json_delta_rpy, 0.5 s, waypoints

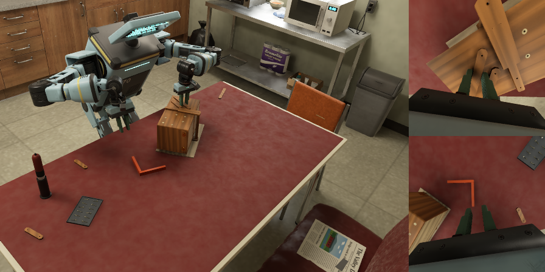R 476 -331 222, 25 0 -97, -17 -98 -5, 23. L 449 87 182, 0 0 -100, -20 -98 0, 23. Base. Camera 1563 -1131 1174, -50 64 -59, 75 66 8

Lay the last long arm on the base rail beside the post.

{"left": {"position": {"x": -7.1, "y": 30.9, "z": 35.2}, "rotation": {"roll": 0.0, "pitch": 0.0, "yaw": -5.2}, "grip": 0.41}}
